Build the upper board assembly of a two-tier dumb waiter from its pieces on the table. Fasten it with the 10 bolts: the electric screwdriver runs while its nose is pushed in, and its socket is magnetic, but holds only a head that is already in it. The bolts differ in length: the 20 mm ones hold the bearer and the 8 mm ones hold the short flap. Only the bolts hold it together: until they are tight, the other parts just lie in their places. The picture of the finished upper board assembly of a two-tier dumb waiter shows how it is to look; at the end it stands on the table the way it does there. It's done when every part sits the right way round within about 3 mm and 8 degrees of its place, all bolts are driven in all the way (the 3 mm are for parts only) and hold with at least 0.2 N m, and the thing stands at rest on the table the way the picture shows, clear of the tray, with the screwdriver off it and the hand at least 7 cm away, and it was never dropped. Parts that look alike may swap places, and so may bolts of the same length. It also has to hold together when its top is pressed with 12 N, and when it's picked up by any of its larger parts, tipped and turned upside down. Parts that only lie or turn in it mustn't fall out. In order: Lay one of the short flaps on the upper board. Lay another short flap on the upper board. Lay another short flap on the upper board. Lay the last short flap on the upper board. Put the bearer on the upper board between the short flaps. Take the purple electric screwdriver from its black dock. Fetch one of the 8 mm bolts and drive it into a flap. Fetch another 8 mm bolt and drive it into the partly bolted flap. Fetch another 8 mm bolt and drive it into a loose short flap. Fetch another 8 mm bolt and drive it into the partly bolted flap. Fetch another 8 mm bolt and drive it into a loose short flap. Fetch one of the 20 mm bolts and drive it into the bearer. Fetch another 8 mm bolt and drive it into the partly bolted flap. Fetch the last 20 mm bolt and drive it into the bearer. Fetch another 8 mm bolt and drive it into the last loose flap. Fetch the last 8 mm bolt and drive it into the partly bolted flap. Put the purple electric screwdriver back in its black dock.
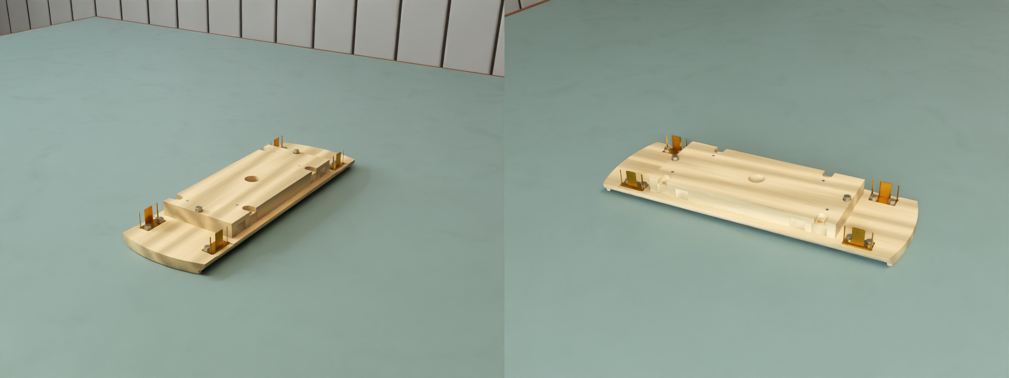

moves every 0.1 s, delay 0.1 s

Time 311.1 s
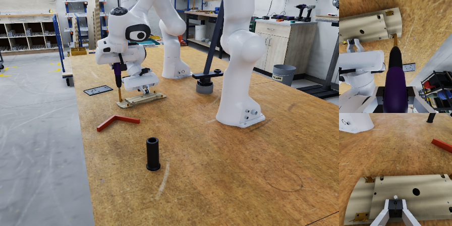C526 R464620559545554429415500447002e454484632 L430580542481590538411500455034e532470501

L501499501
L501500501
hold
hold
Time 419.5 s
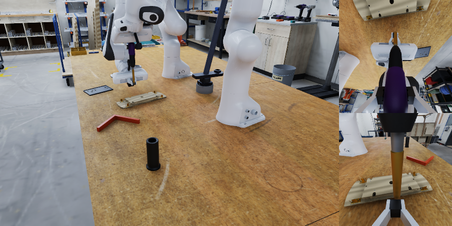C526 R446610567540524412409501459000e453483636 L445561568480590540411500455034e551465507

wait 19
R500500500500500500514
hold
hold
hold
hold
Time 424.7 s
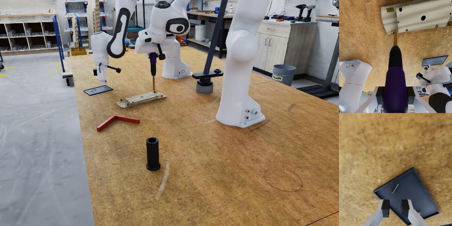C526 R396621599501600500513500401019e462482627 L472574571479589541410500456034e564464509

R500503500
hold
hold
hold
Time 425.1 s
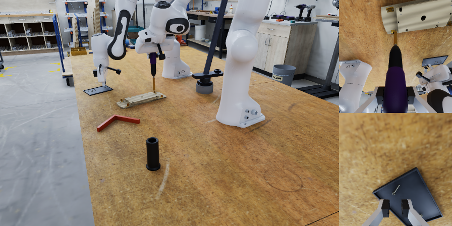C526 R396622599500600500513500401019e462482626 L472574571479589541410500456034e564464509

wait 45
R500501500
R500503500 L500501500
R499505499 L500503500
R499506499 L499504501
R499506499 L499504501
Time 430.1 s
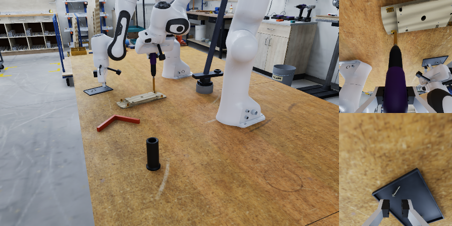C526 R395624599500600501513500401019e460484625 L472575571479589541410500456034e563464509

R500505500 L499504500
R500504500
R500503501 L500501499
R500502501 L500501500
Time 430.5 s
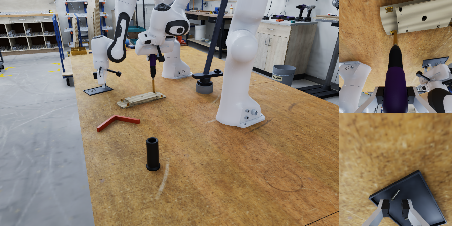C526 R395626599500600500513500401019e459485625 L472577571479589541410500456034e561464509

R500502500 L501502500
R500502499 L501501501
L500500501
R499501500 L498500500
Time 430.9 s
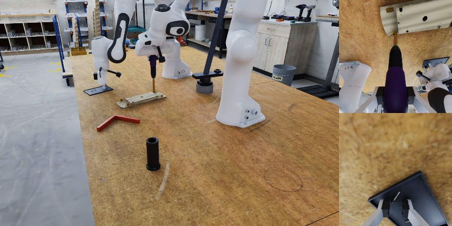C526 R395626599500600500513500401019e459485624 L472578571479589541410500456034e560464509

L498500499
R500501500500500500488 L499500498
L501499499
L502499500
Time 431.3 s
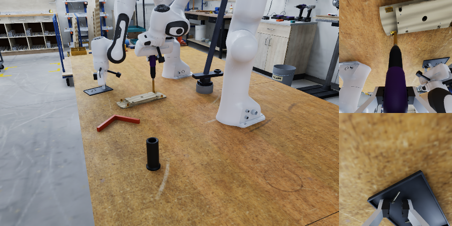C526 R395627599500600500513500401012e459486624 L472578571479589541410500456034e560464509

L502500501
L501500501
L500500501
R500499500500500500497 L499500500
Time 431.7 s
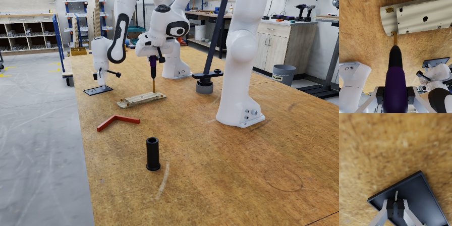C526 R395627599500600500513500401007e459486624 L472578571479589541410500456034e560464509

R500497500 L499500500501500500500
R500495500 L499499500
R500494500500503500507
R499494500500508500500
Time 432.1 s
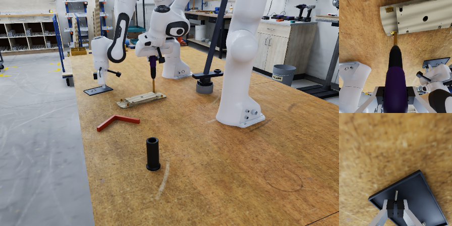C526 R395625599500600500512500401006e460484625 L472578571479589541410500456034e559464509

R499496499500518500500
R500498498500528500500
R500499498500532500500
R500499498500533500500
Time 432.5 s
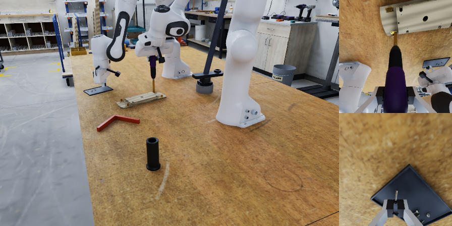C526 R395624599500600500480500402006e462484623 L472578571479589541410500456034e559464509

R500500497500534500500e509504487
R500500497501535500500
R499500498501536500500
R499500498500535500500
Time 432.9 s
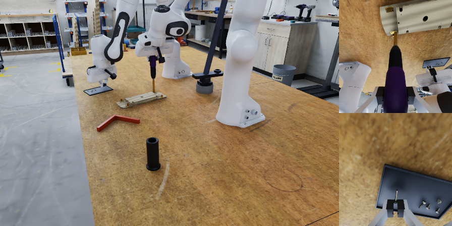C526 R395624598500600501433500426006e466486618 L472578571479589541410500456034e559464509

R500500498500534500500
R500500499500532500500
R500502499500529500500
R500503499500524500500
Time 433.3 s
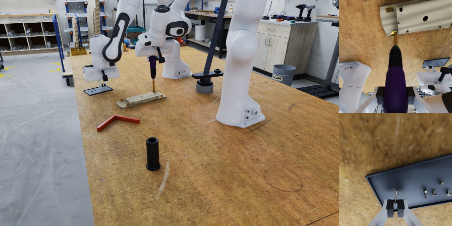C526 R395624597500600500405500469006e468487614 L472578571479589541410500456034e559464509

R500503499500514500500
R499503499500505500500
R500504499
R500504500
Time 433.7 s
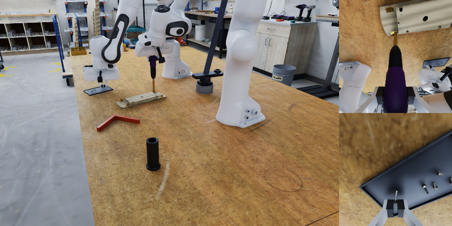C526 R395625597500600500401500487006e469489613 L472578571479589541410500456034e559464509

hold
R500501500500501500500
hold
R501501500
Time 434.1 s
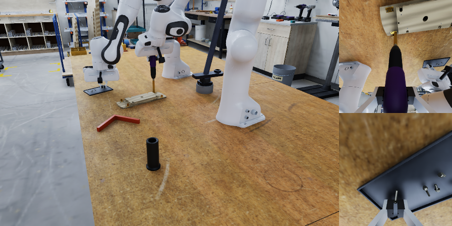C526 R395626597500600500401500487006e468489612 L472578571479589541410500456034e559464509

hold
R500500500500500500517
hold
R500500500
hold
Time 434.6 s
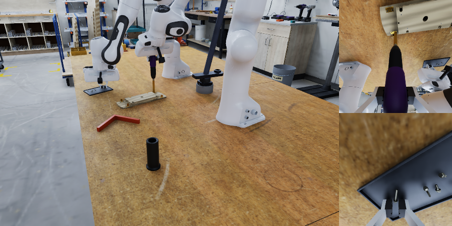C526 R395626597500600500401500487023e468489612 L472578571479589541410500456034e559464509

hold
hold
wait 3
R499497500
R499494500500498500500
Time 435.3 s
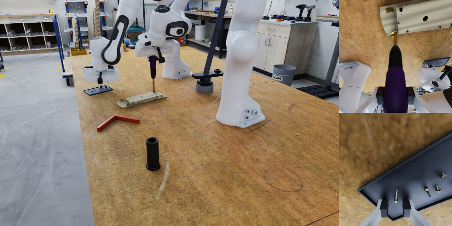C526 R395626597500600501401500487023e468489612 L472578571479589541410500456034e559464509

R500493500500491500500
R500494499500482500485
R499496499500474500500
R500498499500469500500
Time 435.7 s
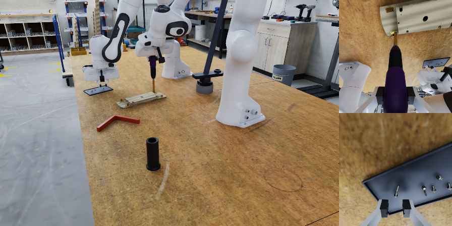C526 R394623596500600501407500463023e468487615 L472578571479589541410500456034e559464509

R500498499500468500500
R500498498500468500500
R500499498500466500500
R501499498500465500500
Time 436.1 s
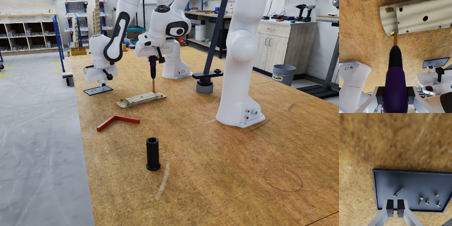C526 R395623596500600501437501422007e466486618 L472578571479589541410500456034e559464509

R500499498500466500500
R500499498500467500500
R500500498499468500500
R499499498499468500500
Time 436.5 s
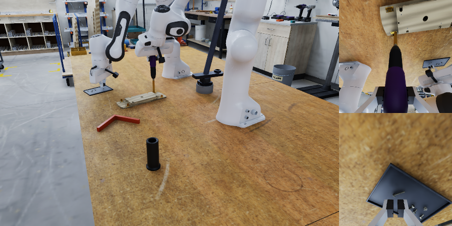C526 R395623595500600500484500401007e463484622 L472578571479589541410500456034e559464509

R499499499500466500500e496499505
R499499498500465500500
R500499498500466500500
R499498499500467500500
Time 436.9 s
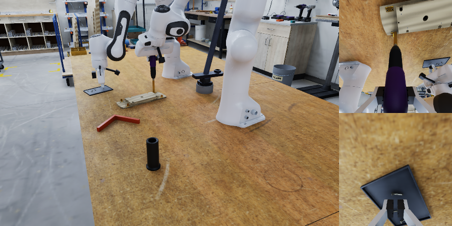C526 R394622594500600501536501407007e461484625 L472578571479589542410500456034e559464509

R500498498500468500500
R500498498500468500500
R500498498500466500500
R500499498500467500500
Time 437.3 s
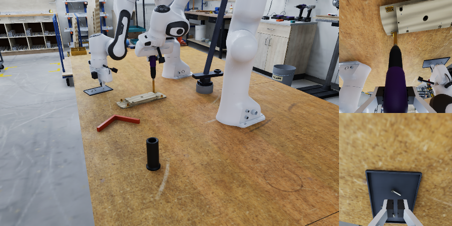C526 R394621593499600501581501442007e459483628 L472578571479589542410500456034e559464509

R500499498500474499500
R500499499499482499500
R499499500499492500500
R500500500500498500500
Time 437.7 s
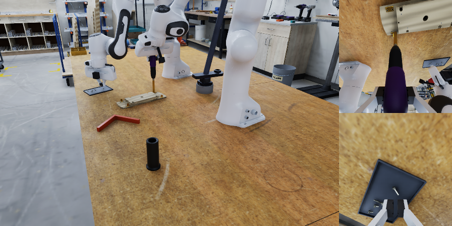C526 R394621593500600500592500462007e457483631 L472578571479589542410500456034e559464509

hold
hold
hold
hold
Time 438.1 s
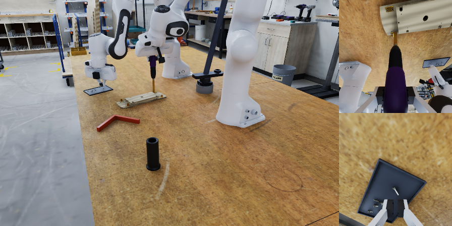C526 R394621593500600501592500462007e457483630 L472578571479589542410500456034e559464509

hold
hold
hold
hold
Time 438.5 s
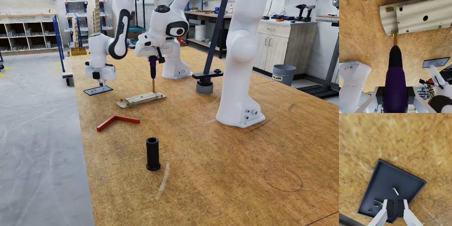C526 R394621593500600501592500461007e457483630 L472578571479589542410500456034e559464509

hold
hold
hold
hold
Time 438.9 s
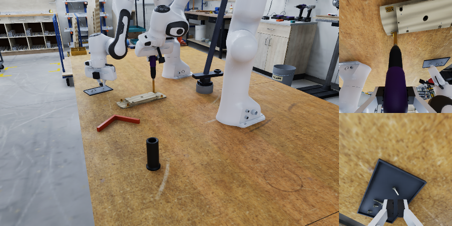C526 R394621593500600501592500461007e457483630 L472578571479589542410500455034e559464509

hold
hold
hold
hold
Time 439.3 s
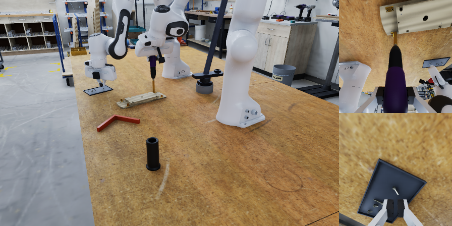C526 R394621593500600501592500461007e457483630 L472578571479589542410500456034e559464509

hold
hold
hold
hold
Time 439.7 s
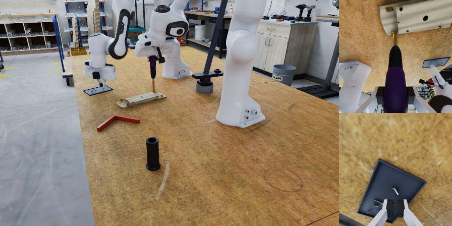C526 R394621593500600501592500461007e457483630 L472578571479589542410500456034e559464509

hold
hold
hold
R500502499500494500500
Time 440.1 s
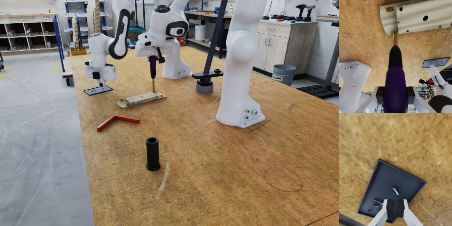C526 R394621593500600501592500461007e457483630 L472578571479589542410500456034e559464509

R501504499500486500500 L501500499
R501506499500478500500
R501507498500474500500 L500500499
R501507499500480500500 L500500500
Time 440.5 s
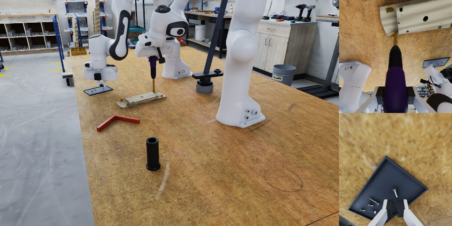C526 R395623592500600501600500490007e455484631 L472578571479588542410500456034e559464509

R501506500499489500500
R500505501
R500504501 L499500501
R500503500
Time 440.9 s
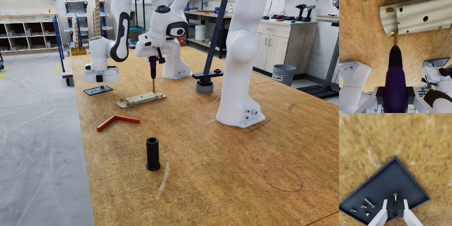C526 R395626592500600500600500500007e453485632 L472579571479589541410500455034e559464510

R500503500 L499500500
L499500499
R500502500 L499500499
L500500499
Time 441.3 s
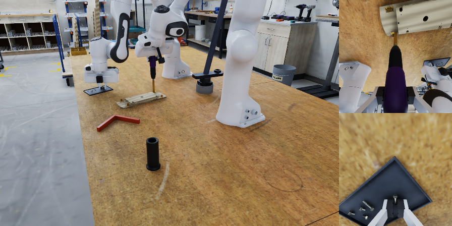C526 R395627592500600500600500500007e452486631 L472579571480589542410500456034e559464509

R501501501 L501500499
L501499499
R500501500 L501499500
hold
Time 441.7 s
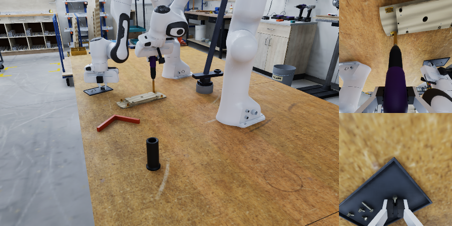C526 R395627592500600500600500500007e452486631 L472579571479588542410500456034e559464509

R500501500500500500494
hold
hold
hold
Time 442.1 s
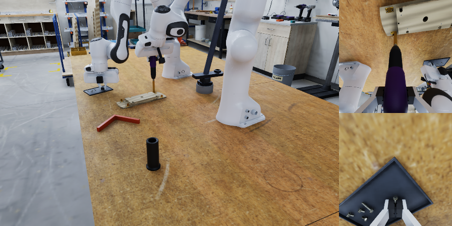C526 R395627592500600500600500500002e452486631 L472579571479589542410500456034e559464509

hold
L499500500
hold
hold
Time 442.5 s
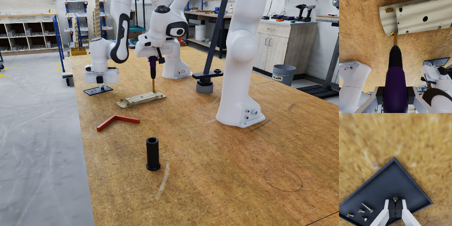C526 R395627592500600500600500500002e452486631 L472579571479589542410500456034e559464509

hold
hold
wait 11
R500499500
R500498500 L501499501
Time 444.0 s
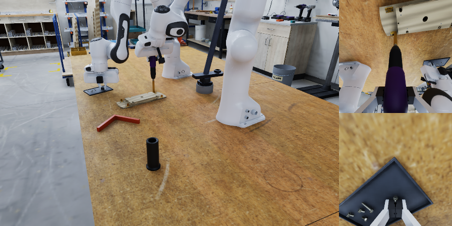C526 R395627592500600500600500500002e452486631 L472579571479589542410500456034e559464509

R500495500
R500491500 L500499500
R500489500
R500490500 L500500501
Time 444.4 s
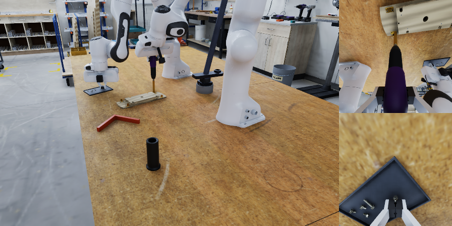C526 R395624592500600500600500500002e454484632 L472579571479589542410500456034e559464509

R500494500 L500500502
R500497500
L499500500
L499500499
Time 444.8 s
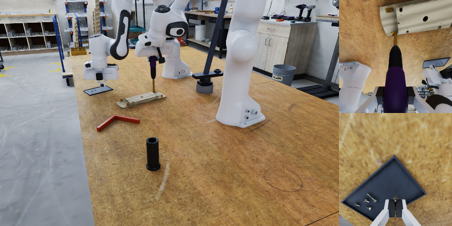C526 R395622592500600500600500500002e455483633 L472579571479589541410500456034e559464510

hold
L500500499
L501500500
L502500500
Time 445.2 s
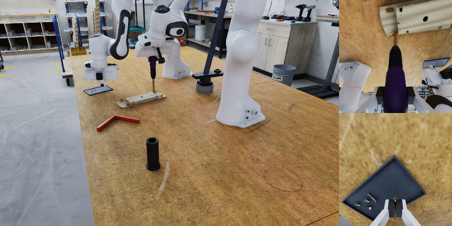C526 R395622592500600500600500500002e455483633 L472579571479588542410500456034e559464509

L502500501
L501500502
L500500502
L499500502
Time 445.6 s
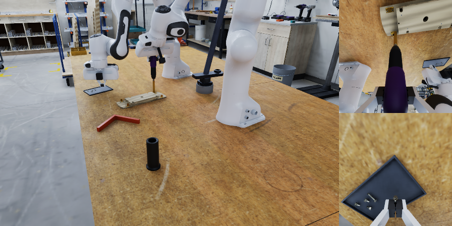C526 R395622592500600500600500500002e455483633 L472579571479589541410499455034e559464510

L498500501
L499501500
L500501499
hold
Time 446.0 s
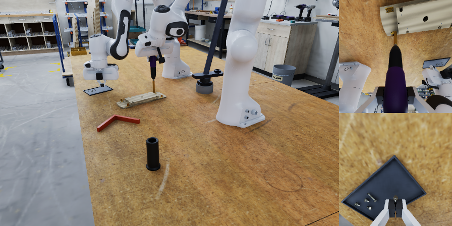C526 R395622592500600500600500500002e455483633 L472579571479589541410500456034e559464510

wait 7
L500500500
L500499500
hold
hold
L499499500
L498499499
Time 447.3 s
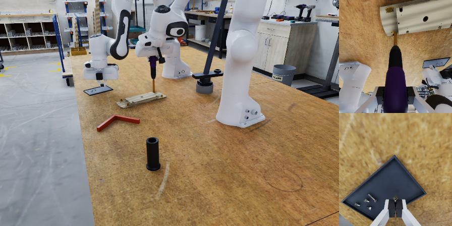C526 R395622592500600500600500500002e455483633 L472579571479589541410500456034e559464510

hold
L500499499
L501499499
L502499500
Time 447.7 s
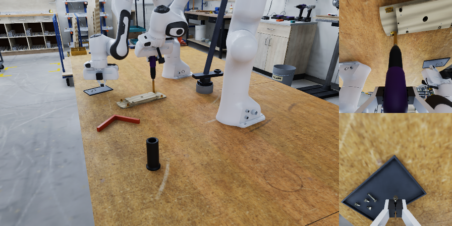C526 R395622592500600500600500500002e455483633 L472579571479589542410500456034e559464509

L502499501
L501499502
L499499502
L498500502
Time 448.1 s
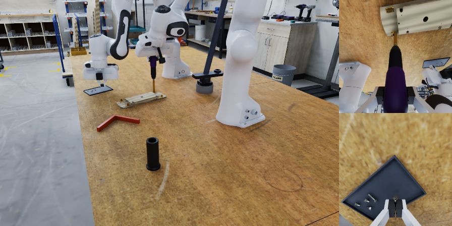C526 R395622592500600500600500500002e455483633 L472579571479589541410500456034e559464510

hold
L499500499
L499499498
L499499498
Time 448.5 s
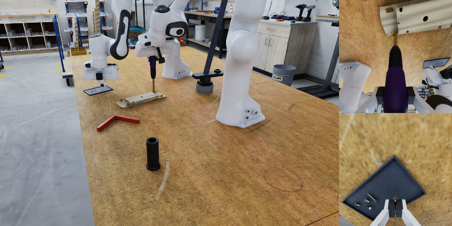C526 R395622592500600500600500500002e455483633 L472579571480589542410500456034e559464509

L500499499
L502500500
hold
hold
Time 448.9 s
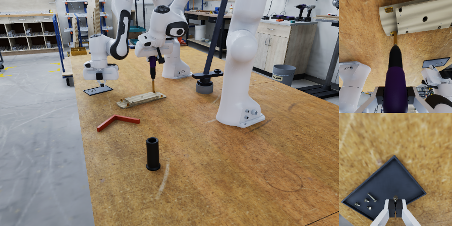C526 R395622592500600500600500500002e455483633 L472579571479588542410500456034e559464509

hold
hold
hold
hold
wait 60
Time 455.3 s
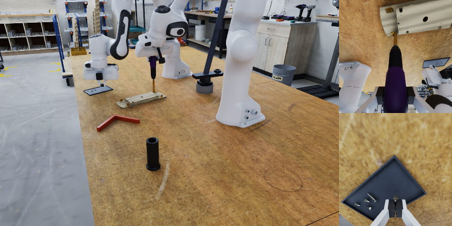C526 R395622592500600500600500500002e455483633 L472579571479589542410500456034e559464509

hold
hold
hold
hold
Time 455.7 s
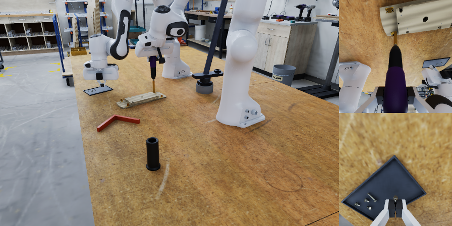C526 R395622592500600500600500500002e455483633 L472579571479589542410500456034e559464509

hold
hold
hold
hold
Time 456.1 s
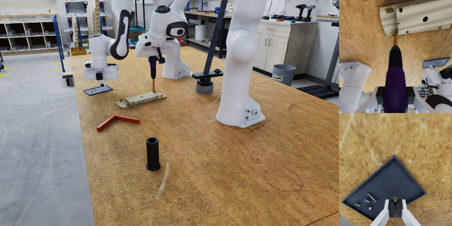C526 R395622592500600500600500500002e455483633 L472579571479589542410500456034e559464509

hold
hold
hold
hold
